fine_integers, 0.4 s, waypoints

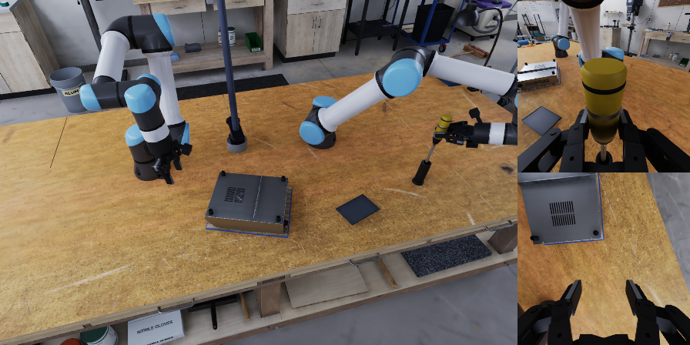R 432 -282 290, 5 12 -99, 89 -46 -1, 62. L 453 715 269, -68 -67 -31, -70 71 0, 35. Camera 1235 -184 999, -71 17 -69, 25 97 -2
43235,-28165,29013,-26119,-15938,-1678,6201,45294,71501,26853,7293,-17742,5305,3516

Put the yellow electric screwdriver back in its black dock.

44284,-39540,26888,-26533,-16232,-697,6200,45294,71525,26927,7294,-17738,5302,26
